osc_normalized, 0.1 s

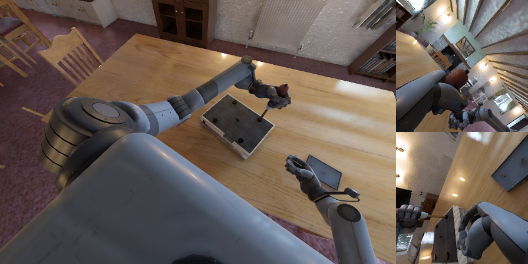R 442 -167 111, 13 99 2, 82 -10 -56, 0, tips 17 39 107, 24 50 109, 6 44 72, -13 41 65. L 543 -46 246, -76 -65 1, -65 76 -2, 0, tips 38 -57 105, 24 -36 71, 6 -35 70, -12 -31 65. Base. Head 35 62. Camera 102 37 651, 38 27 -88, 57 -82 0

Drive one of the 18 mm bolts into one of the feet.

[0.000, 0.000, 0.000, 0.000, 0.000, 0.000, 1.00, 0.000, 0.000, 0.000, 0.000, 0.000, 0.000, 0.000, 0.000, 0.000, 0.000, 0.000, 0.000, -0.003, -0.003, -0.009, 0.000, 0.000, 0.000, 1.00, 0.000, 0.000, 0.000, 0.000, 0.000, 0.000, 0.000, 0.000, 0.000, 0.000, 0.000, 0.000, 0.000, 0.000, 0.000, 0.000, 0.000]
